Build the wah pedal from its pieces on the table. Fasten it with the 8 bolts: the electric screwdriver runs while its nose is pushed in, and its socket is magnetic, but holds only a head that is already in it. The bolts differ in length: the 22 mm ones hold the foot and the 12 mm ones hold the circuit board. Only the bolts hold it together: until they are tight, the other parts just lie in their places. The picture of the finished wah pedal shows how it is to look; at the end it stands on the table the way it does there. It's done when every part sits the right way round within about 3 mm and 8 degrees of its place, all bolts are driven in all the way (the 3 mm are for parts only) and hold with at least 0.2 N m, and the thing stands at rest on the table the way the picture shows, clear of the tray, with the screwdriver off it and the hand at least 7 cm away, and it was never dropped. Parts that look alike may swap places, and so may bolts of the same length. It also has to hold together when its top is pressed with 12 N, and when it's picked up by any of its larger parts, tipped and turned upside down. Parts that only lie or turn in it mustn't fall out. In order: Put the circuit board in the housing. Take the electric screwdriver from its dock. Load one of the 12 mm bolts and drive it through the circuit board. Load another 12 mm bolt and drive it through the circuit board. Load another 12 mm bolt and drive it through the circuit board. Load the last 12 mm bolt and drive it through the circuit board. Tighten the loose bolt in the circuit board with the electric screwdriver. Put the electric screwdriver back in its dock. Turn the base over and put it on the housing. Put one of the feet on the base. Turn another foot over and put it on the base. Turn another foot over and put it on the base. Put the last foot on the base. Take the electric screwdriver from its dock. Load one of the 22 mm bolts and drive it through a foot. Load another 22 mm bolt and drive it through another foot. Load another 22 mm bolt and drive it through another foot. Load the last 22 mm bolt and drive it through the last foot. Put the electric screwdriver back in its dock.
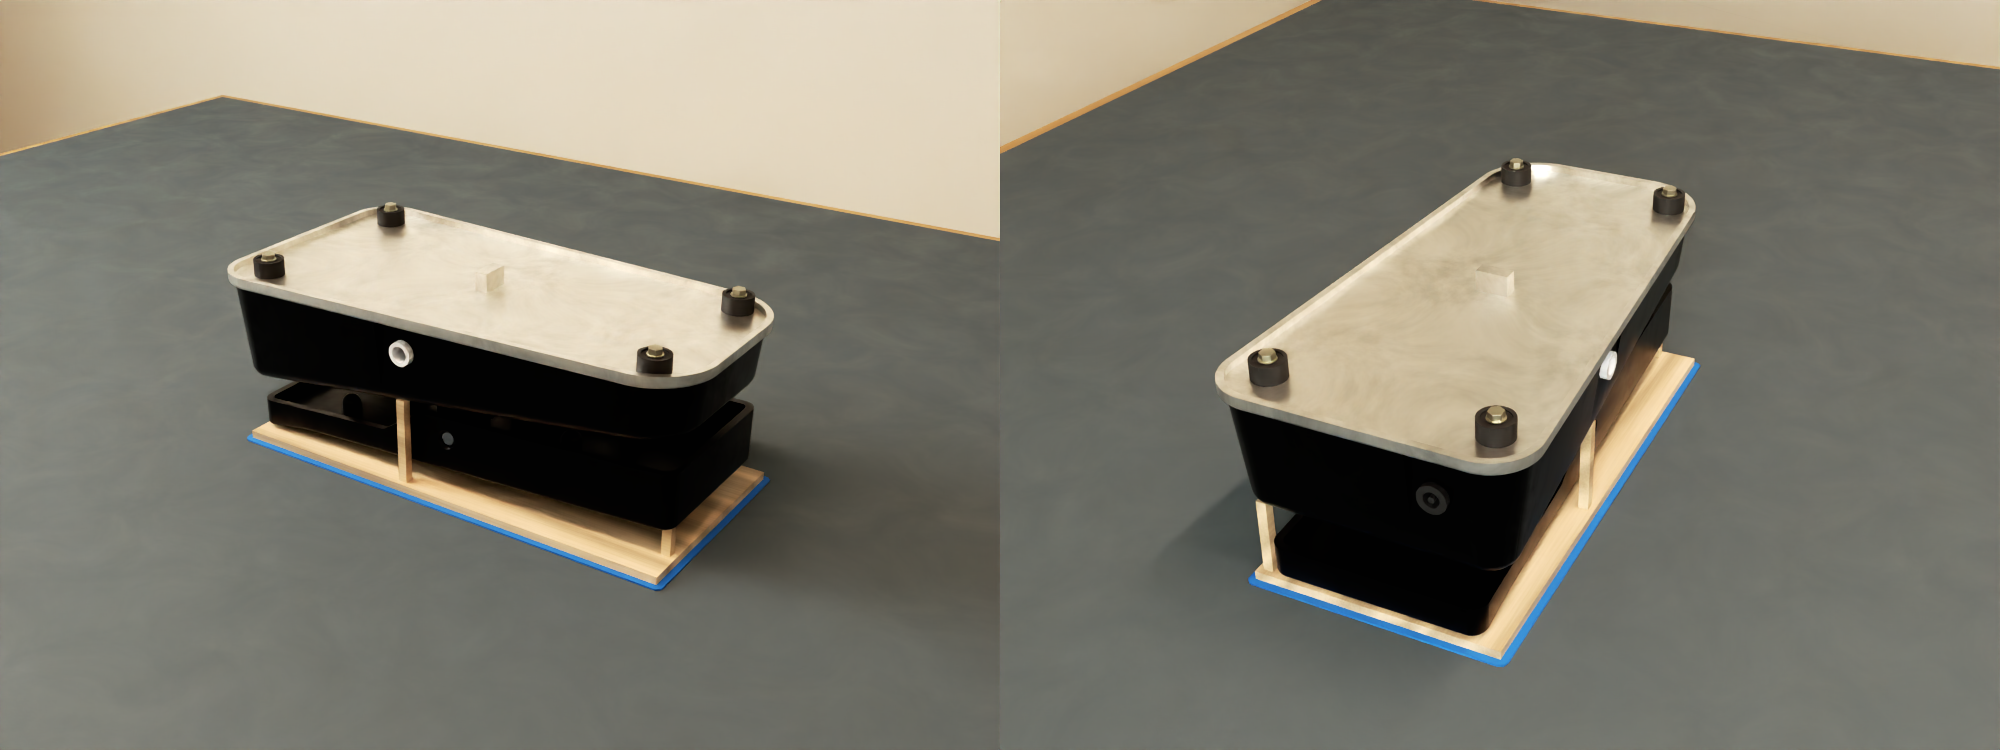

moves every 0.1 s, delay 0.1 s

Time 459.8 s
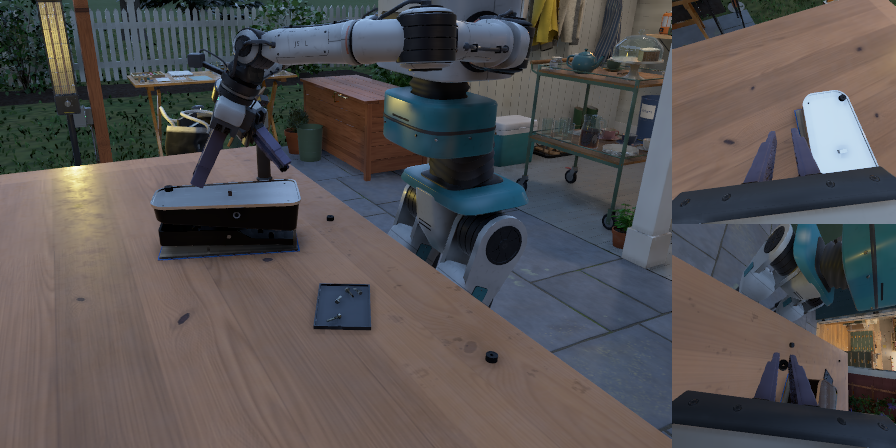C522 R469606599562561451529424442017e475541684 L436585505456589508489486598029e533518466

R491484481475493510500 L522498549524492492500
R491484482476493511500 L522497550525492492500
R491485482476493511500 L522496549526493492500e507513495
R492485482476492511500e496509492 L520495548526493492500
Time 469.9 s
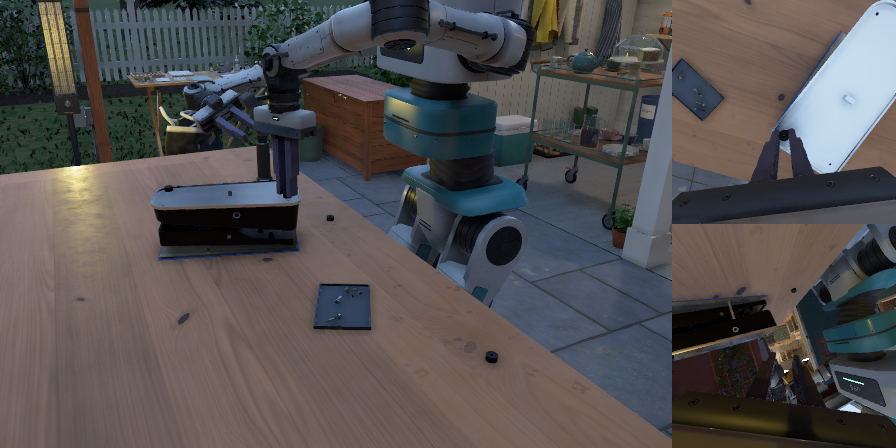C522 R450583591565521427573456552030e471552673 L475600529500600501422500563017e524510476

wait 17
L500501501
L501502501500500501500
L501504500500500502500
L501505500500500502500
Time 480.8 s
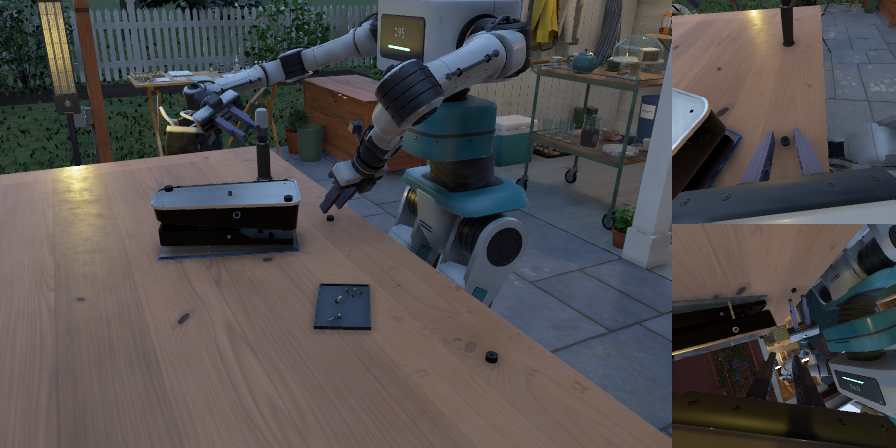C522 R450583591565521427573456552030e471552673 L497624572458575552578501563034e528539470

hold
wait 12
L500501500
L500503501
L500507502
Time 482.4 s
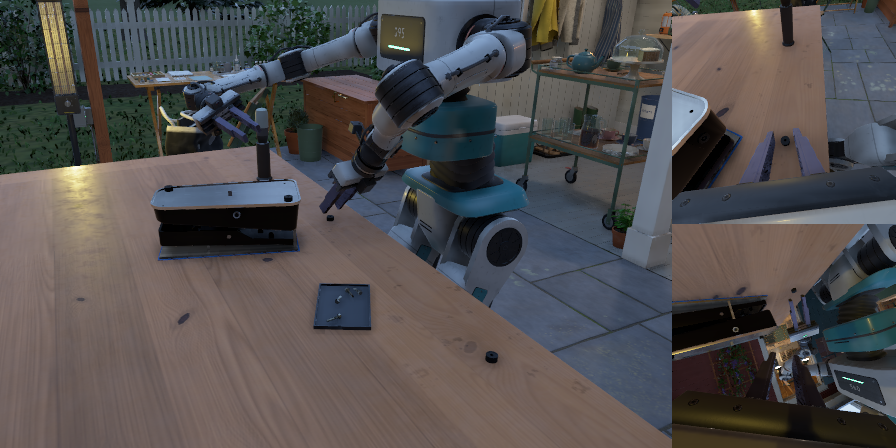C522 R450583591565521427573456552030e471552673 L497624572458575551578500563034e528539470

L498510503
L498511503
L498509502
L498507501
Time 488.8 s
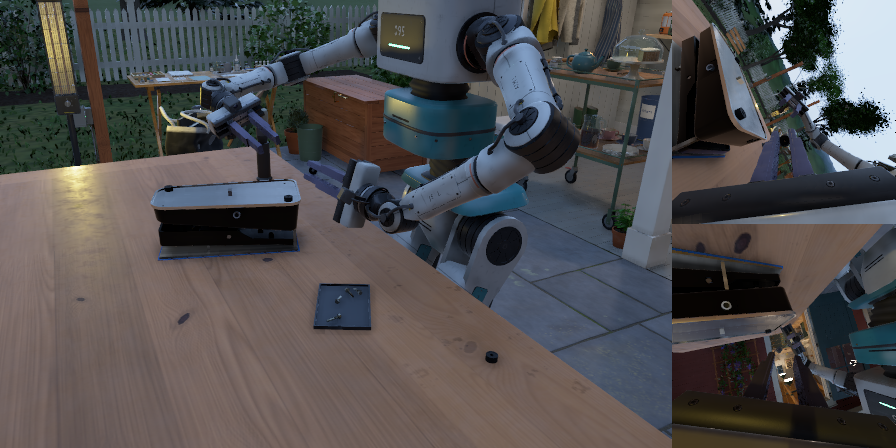C522 R465582557558529424581467549034e470553668 L485590541435488575526404507017e576552454

R517495453498506514500 L485488469524486493500
R514497457498507515500 L485490469522487494500
R512498462498507516500 L486491472519488495500
R512498466498506515500 L488492476517489495500
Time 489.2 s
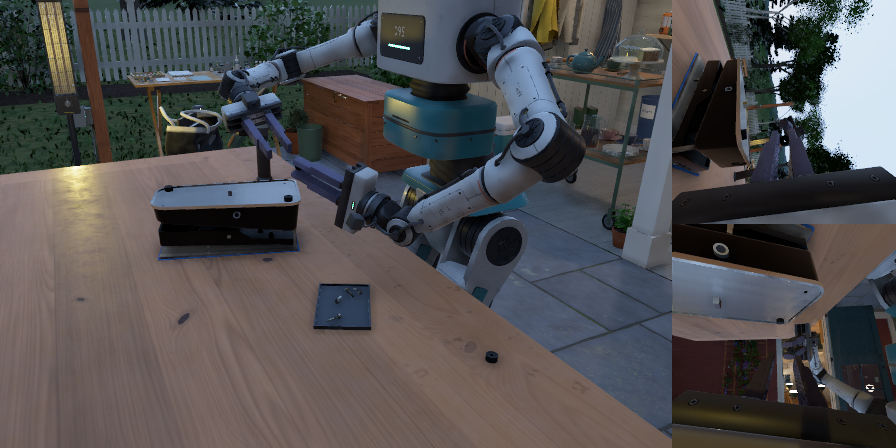C522 R472581537544538419590485542034e467552663 L479584527420472553517405476017e579556455

R509498477498504511500e492486489 L493495484512493496500
R504499490499502505500 L497498493505497498500
hold
hold
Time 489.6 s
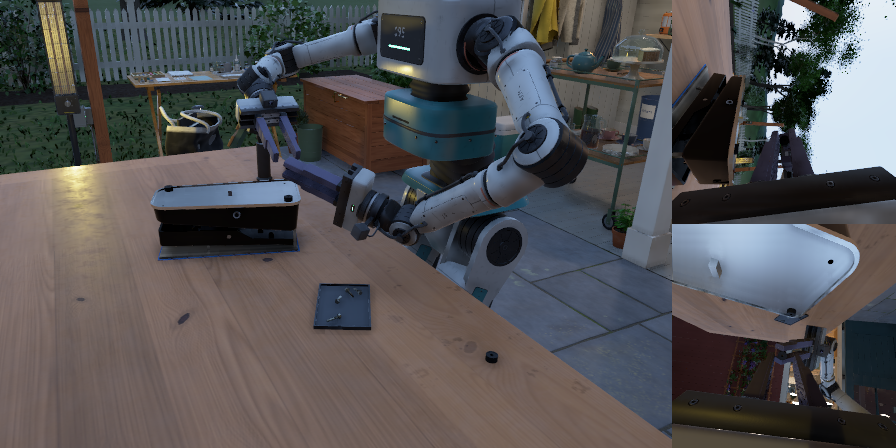C522 R476580527533543416593501537034e464547658 L475582520413469539516409461017e580558456

hold
hold
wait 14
R500500499
R500500498
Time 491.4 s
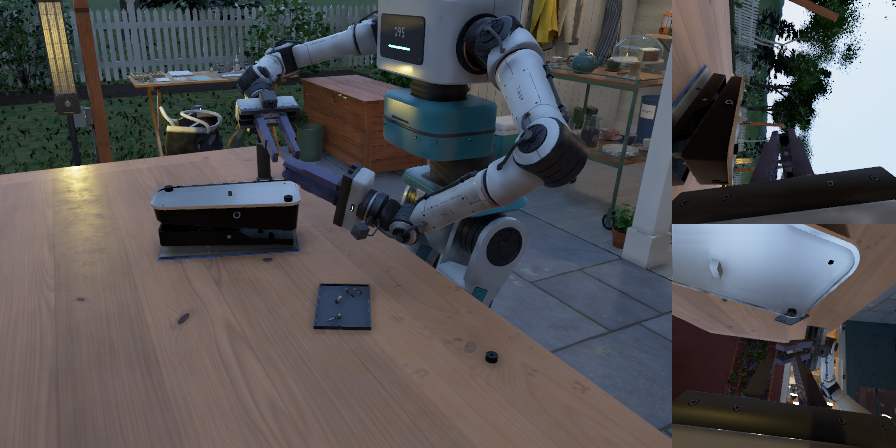C522 R476580527533543416593501537034e464547658 L475582520413469539516409462017e580558456

R501501495
R501502493
R501503492
R501504493
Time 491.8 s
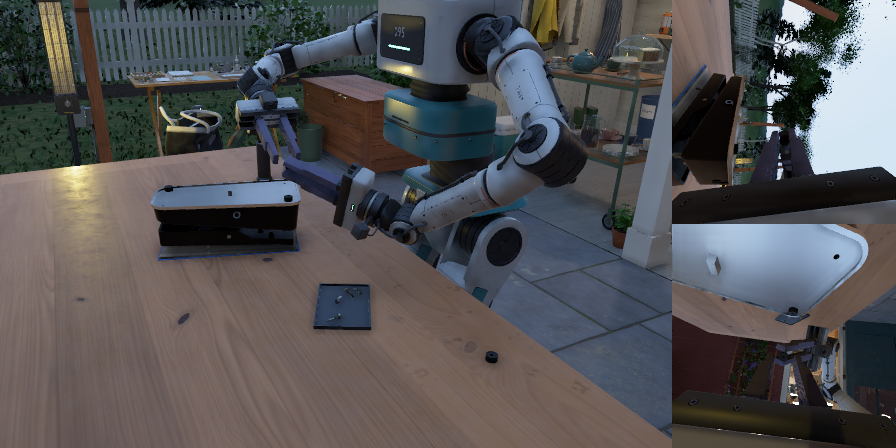C522 R476581524533543416593501537034e464548656 L475582520413469539516409462017e580558456

R502504494499501499500
R502503495
R501502496500500500500
hold
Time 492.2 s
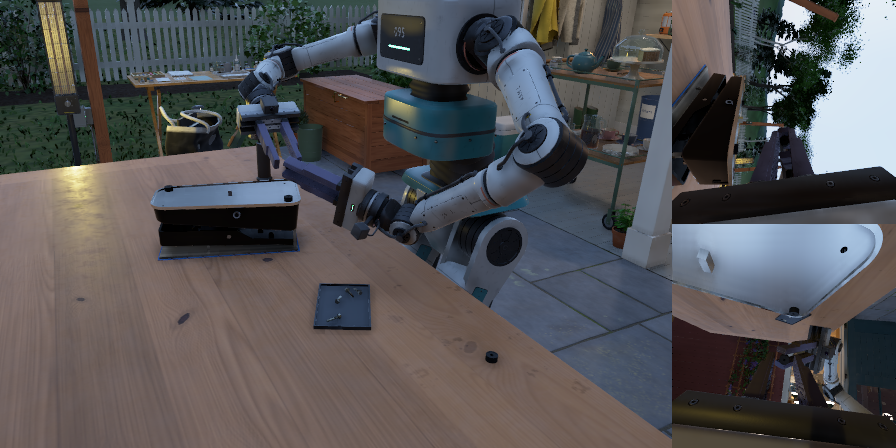C522 R477582522533542415593500536034e464549654 L475582520413469539516409462017e580558456

hold
R500500500500500500466
hold
hold
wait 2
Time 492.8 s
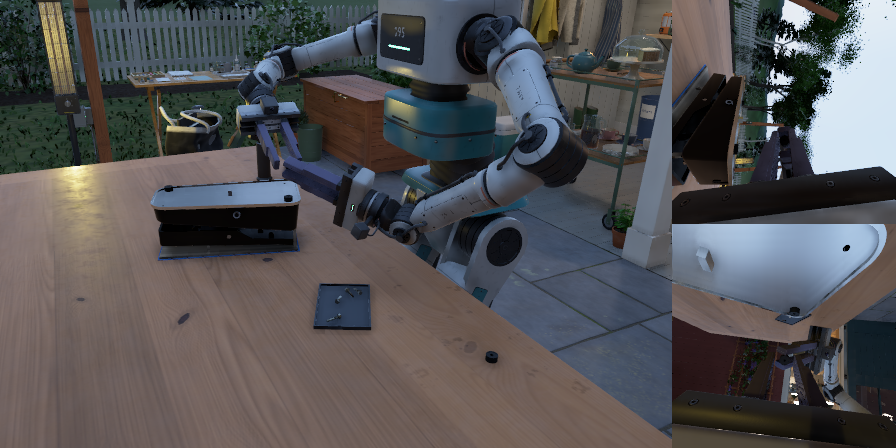C522 R477582522533542415593500536026e464549653 L475582520413469539516409462017e580558456

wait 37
L501500500500500500517
hold
hold
L500500500
hold
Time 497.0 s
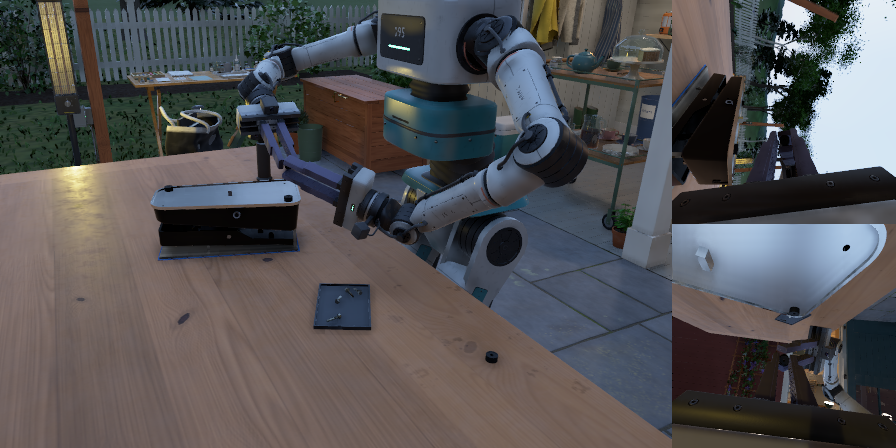C522 R477582522533542415593500536017e464549653 L475582520413469539515409462034e580558456

hold
L501501500
L503501499
L507502498
L510503497499500501500
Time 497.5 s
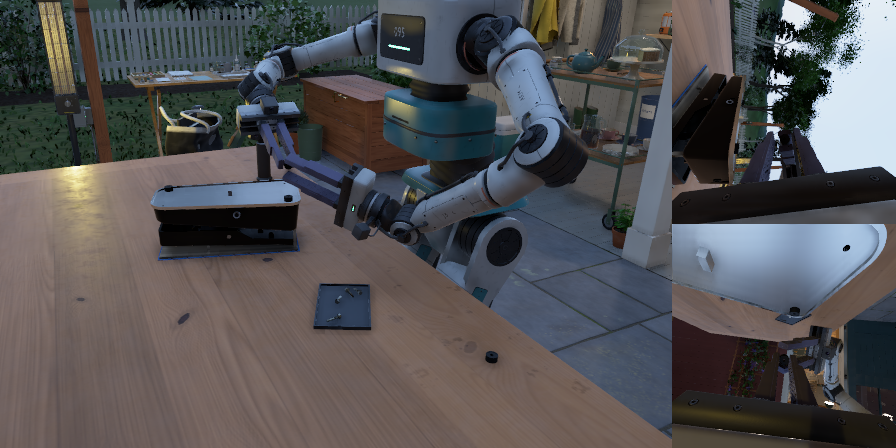C522 R477582522533542415593500536017e464549653 L476582520413469539516409462034e581558455

R500500501 L514504496497501502500
R500499503501500501500 L518505496494503504500
R500499505504500501500 L523505495490504507500
R499501507507500502500 L526506494487506510500
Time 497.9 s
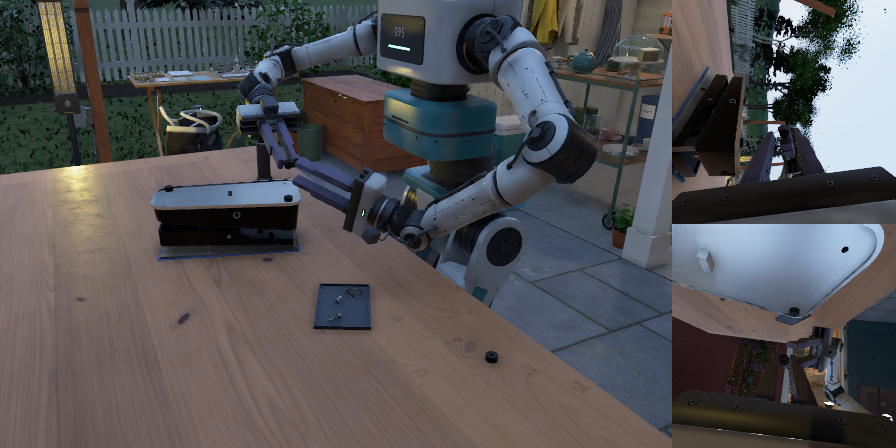C522 R477582522533543416593501536017e464548654 L482584518415468542518408466034e584556455

R498503511511500504500 L529506491483507512500
R497505516516500506500 L531506488480509514500
R497507520520499507500 L533506485478510515500
R497510524524499508500 L533505483477511515500
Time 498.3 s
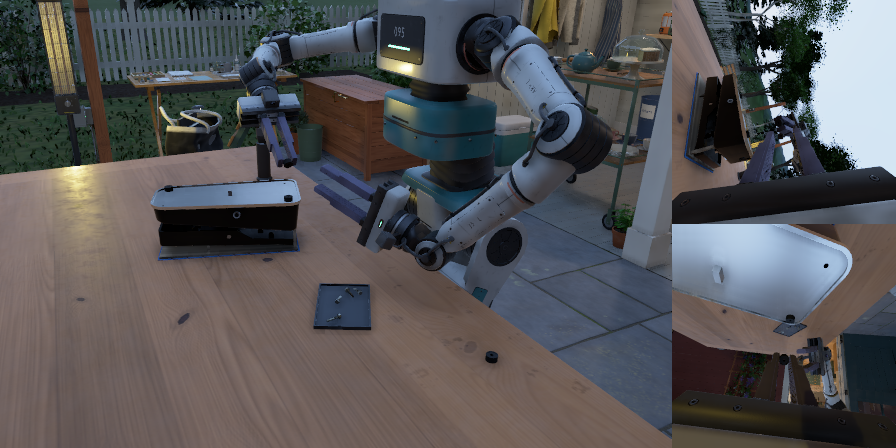C522 R476583527530557423593500536017e461538654 L494587514426467558532406486034e588552453

R495511527526500509500 L533505480477511514500
R495511529526500510500 L533506478478512514500
R495512531526499510500 L533508476478512513500
R495513531526499510500 L532509474478512513500
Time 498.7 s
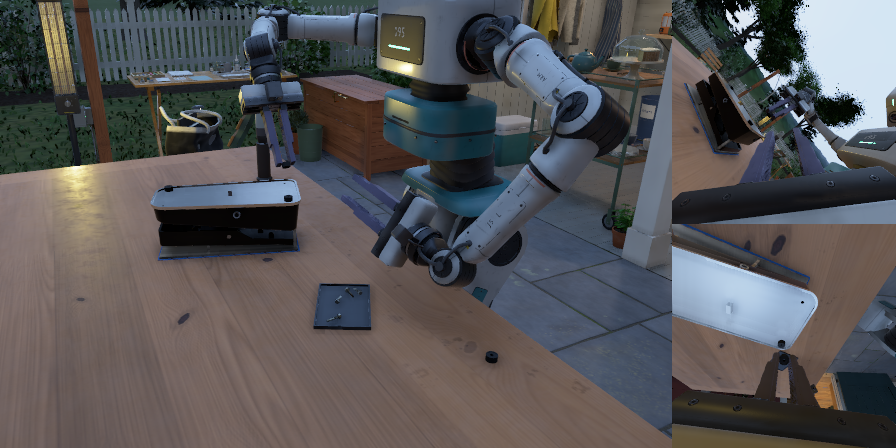C522 R474587539521584450593499536017e460522647 L509589506444476579551415511034e592545452

R495513530525500510500 L532510471478513513500
R495513527522500509500 L531511469478514513500
R497514522518500508500e504485475 L529511467478515512500
R499514517514500506500 L529511466478515512500
